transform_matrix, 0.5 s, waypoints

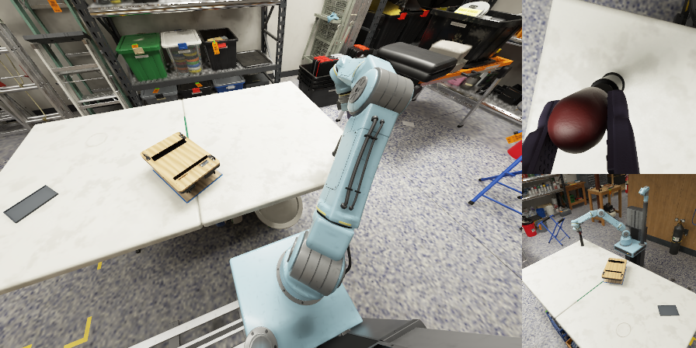R 469 -407 207, -47 -23 -85, -44 90 0, 34. Base. Camera 11 159 637, 59 -21 -78, -34 -94 0
matrix: -0.766 -0.441 -0.468 0.469 -0.377 0.898 -0.228 -0.407 0.520 0.001 -0.854 0.207; gripper: 0.034
base: 0.000 0.000 0.000

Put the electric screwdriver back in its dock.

matrix: -0.769 -0.429 -0.474 0.468 -0.363 0.903 -0.228 -0.408 0.526 -0.004 -0.850 0.207; gripper: 0.045
